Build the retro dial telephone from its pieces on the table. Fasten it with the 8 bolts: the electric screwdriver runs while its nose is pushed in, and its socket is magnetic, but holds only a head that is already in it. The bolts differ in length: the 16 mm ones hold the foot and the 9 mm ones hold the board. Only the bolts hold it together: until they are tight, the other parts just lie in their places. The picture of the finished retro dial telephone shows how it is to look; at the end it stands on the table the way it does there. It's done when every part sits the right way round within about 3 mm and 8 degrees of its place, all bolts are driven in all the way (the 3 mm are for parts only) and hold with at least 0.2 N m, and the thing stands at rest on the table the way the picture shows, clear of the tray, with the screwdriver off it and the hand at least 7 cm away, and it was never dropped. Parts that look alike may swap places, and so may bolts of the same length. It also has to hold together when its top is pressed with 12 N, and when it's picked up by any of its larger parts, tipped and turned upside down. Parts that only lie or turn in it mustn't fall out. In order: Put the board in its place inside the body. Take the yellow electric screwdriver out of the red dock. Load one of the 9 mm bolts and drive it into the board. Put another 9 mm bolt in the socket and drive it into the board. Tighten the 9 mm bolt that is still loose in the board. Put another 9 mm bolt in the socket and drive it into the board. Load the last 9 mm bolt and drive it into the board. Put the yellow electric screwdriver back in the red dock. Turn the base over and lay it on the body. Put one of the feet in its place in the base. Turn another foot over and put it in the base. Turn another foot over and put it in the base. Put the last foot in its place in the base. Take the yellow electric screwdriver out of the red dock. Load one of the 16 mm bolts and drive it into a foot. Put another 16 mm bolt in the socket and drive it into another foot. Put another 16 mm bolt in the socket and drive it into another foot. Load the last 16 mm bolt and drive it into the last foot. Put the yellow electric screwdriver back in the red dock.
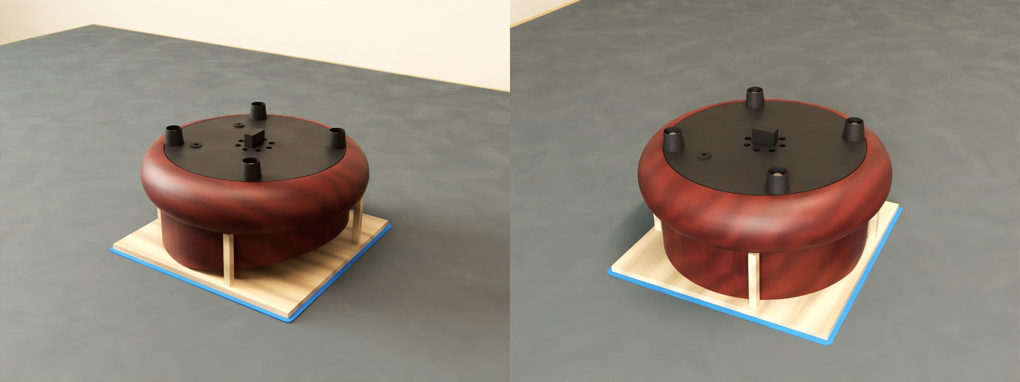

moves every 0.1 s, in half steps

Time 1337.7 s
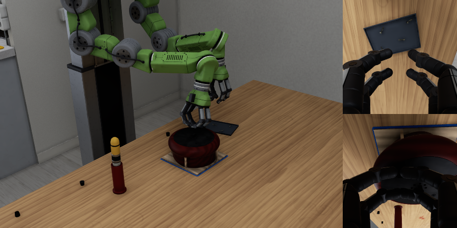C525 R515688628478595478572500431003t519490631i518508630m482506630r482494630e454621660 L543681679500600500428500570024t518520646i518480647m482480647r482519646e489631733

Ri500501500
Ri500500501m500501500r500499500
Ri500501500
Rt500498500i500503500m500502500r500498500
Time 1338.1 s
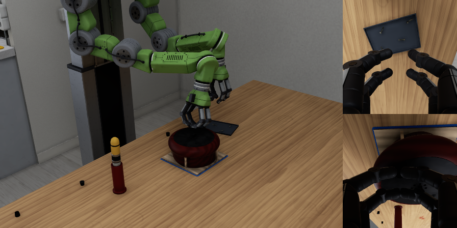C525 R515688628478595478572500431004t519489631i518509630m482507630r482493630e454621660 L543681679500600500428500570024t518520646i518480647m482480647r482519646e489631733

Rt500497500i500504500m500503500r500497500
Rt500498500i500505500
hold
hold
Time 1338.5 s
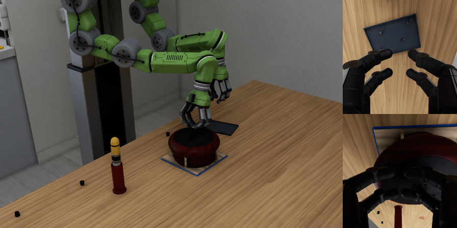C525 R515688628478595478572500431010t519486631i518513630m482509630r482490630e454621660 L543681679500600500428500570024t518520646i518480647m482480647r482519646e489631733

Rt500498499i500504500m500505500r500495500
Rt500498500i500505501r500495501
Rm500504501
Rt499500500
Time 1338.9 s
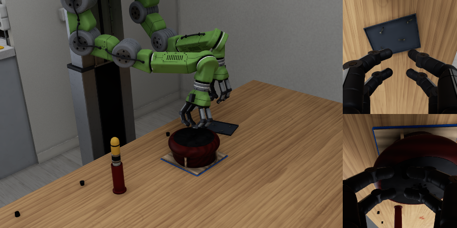C525 R515688628478595478572500431017t519485631i518518630m482514630r482486630e454621660 L543681679500600500428500570024t518520646i518480647m482480647r482519646e489631733

Rt500498500i500504501m500504501r500496501
Rr500497500
Rm500503500
Rm500501500
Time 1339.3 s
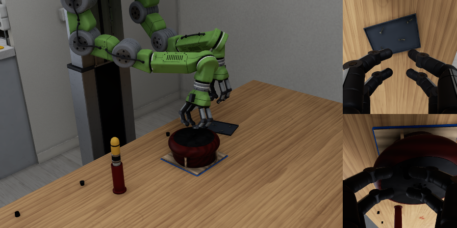C525 R515688628478595478572500431021t519483631i518520631m482517631r482483631e454621660 L543681679500600500428500570024t518520646i518480647m482480647r482519646e489631733

Rt500497500i500504500m500503500r500496500
Ri500504500m500503500
Rt500497500i500504500r500497500
hold
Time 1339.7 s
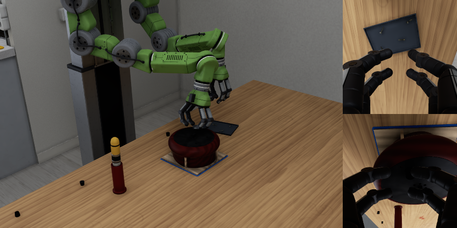C525 R515688628478595478572500431028t519480631i518524631m482520631r482480631e454621660 L543681679500600500428500570024t518520646i518480647m482480647r482519646e489631733

Ri500501500
hold
Ri500499500
hold
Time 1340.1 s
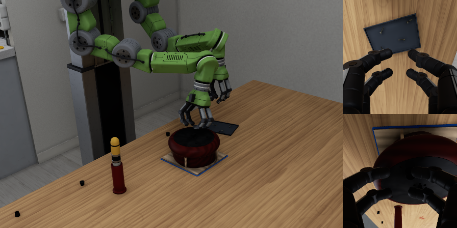C525 R515688628478595478572500431028t519479631i518524631m482520631r482479631e454621660 L543681679500600500428500570024t518520646i518480647m482480647r482519646e489631733

Ri500498500
hold
Ri500498500
R497500501
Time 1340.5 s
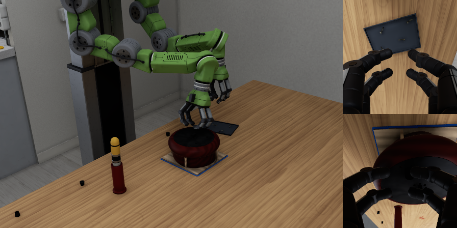C525 R515688628478595478572500431027t519479631i518522630m482520631r482479631e454621660 L543681679500600500428500570024t518520646i518480647m482480647r482519646e489631733

Ri500498501
hold
hold
hold
Ri500499500
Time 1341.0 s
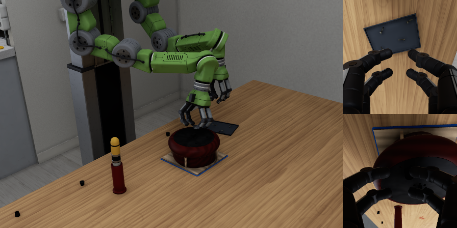C525 R515688628478595477572500431026t519479631i518521631m482520631r482479631e454621660 L543681679500600500428500570024t518520646i518480647m482480647r482519646e489631733

hold
R497500501
hold
hold
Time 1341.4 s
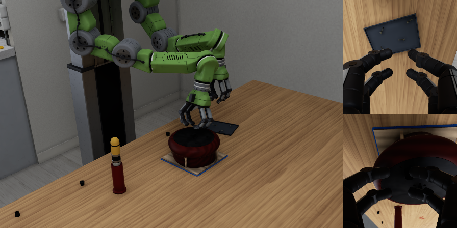C525 R515688628478595478572500431026t519479631i518521631m482520631r482479631e454621660 L543681679500600500428500570024t518520646i518480647m482480647r482519646e489631733

hold
Ri500499499
hold
hold
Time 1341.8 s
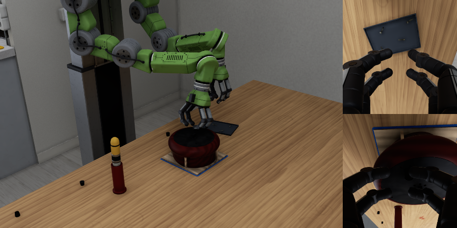C525 R515688628478595478572500431025t519479631i518520630m482520631r482479631e454621660 L543681679500600500428500570024t518520646i518480647m482480647r482519646e489631733

hold
hold
hold
Ri500500501
hold
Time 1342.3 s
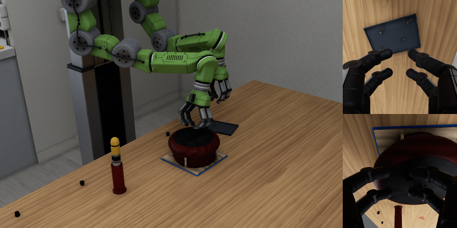C525 R515688628478595478572500431025t519479631i518520630m482520631r482479631e454621660 L543681679500600500428500570024t518520646i518480647m482480647r482519646e489631733

hold
hold
Ri500501500
hold
hold
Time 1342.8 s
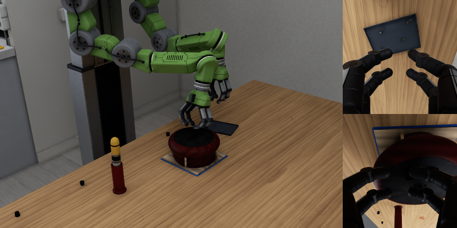C525 R515688628478595478572500431025t519479631i518521631m482520631r482479631e454621660 L543681679500600500428500570024t518520646i518480647m482480647r482519646e489631733

hold
hold
hold
hold
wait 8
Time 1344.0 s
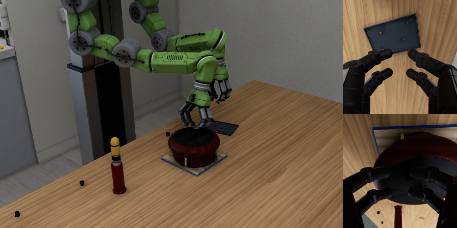C525 R515688628478595478572500431026t519479631i518521631m482520631r482479631e454621660 L543681679500600500428500570024t518520646i518480647m482480647r482519646e489631733

hold
hold
hold
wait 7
Ri500501501
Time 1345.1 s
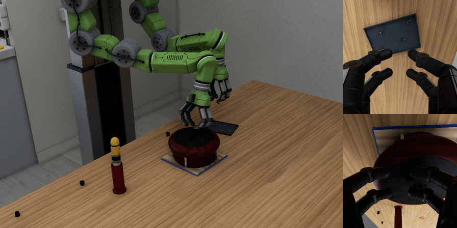C525 R515688628478595478572500431026t519479631i518521631m482520631r482479631e454621660 L543681679500600500428500570024t518520646i518480647m482480647r482519646e489631733

hold
hold
hold
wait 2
Ri500499500
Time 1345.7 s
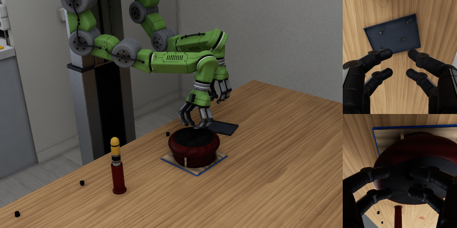C525 R515688628478595478572500431026t519479631i518522631m482520631r482479631e454621660 L543681679500600500428500570024t518520646i518480647m482480647r482519646e489631733

hold
hold
hold
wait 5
Ri500500499
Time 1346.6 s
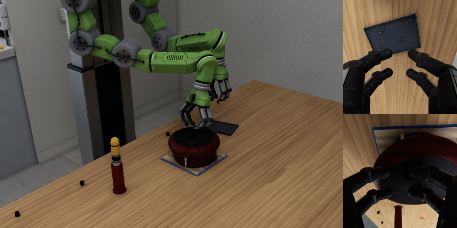C525 R515688628478595478572500431025t519479631i518521631m482520631r482479631e454621660 L543681679500600500428500570024t518520646i518480647m482480647r482519646e489631733

hold
hold
hold
hold
Ri500500501
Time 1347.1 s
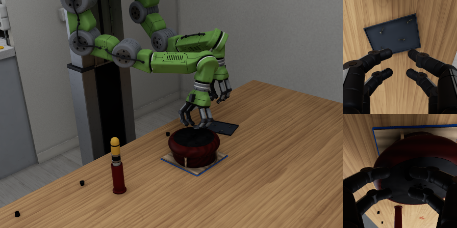C525 R515688628478595478572500431025t519479631i518521630m482520631r482479631e454621660 L543681679500600500428500570024t518520646i518480647m482480647r482519646e489631733

hold
hold
hold
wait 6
Ri500501500
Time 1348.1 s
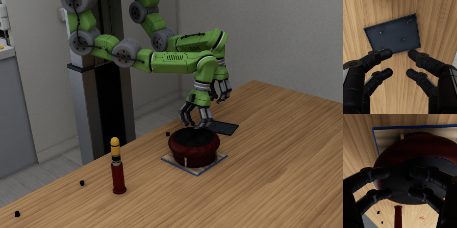C525 R515688628478595478572500431026t519479631i518521631m482520631r482479631e454621660 L543681679500600500428500570024t518520646i518480647m482480647r482519646e489631733

hold
hold
R497496501
R497494501
R497492501
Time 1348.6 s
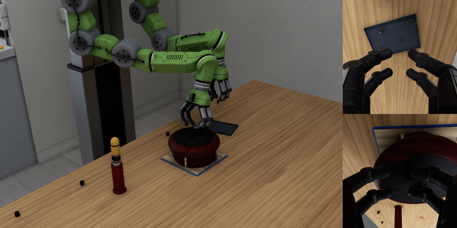C525 R515688628478595477572500431026t519479631i518522631m482520631r482479631e454621660 L543681679500600500428500570024t518520646i518480647m482480647r482519646e489631733

R499488497i500499500
R502486495
R508486488
R511488481
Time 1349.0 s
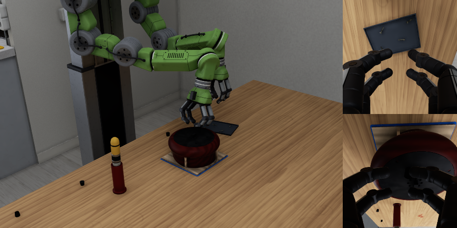C525 R516685626478595477572500431025t519479631i518521631m482520631r482479631e455619659 L543681679500600500428500570024t518520646i518480647m482480647r482519646e489631733

R517492472
R522496466
R525498463
R525496463
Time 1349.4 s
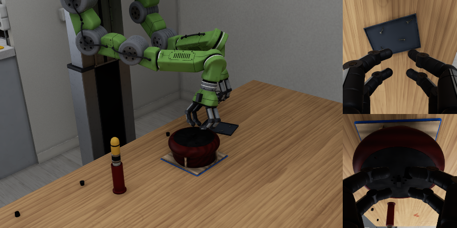C525 R521684618477595478572501431025t519479631i518521631m482520631r482479631e461617655 L543681679500600500428500570024t518520646i518480647m482480647r482519646e489631733

R523496464
R521498468
R515500476
R509500484
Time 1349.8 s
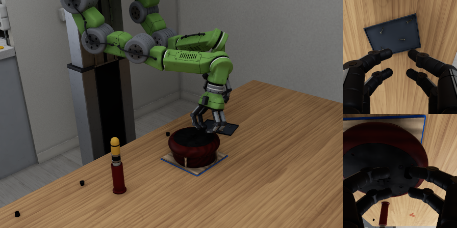C525 R526685612477595478572501431025t519479631i518521631m482520631r482479631e467614651 L543681679500600500428500570024t518520646i518480647m482480647r482519646e489631733

hold
R498498499
Ri500501500
hold
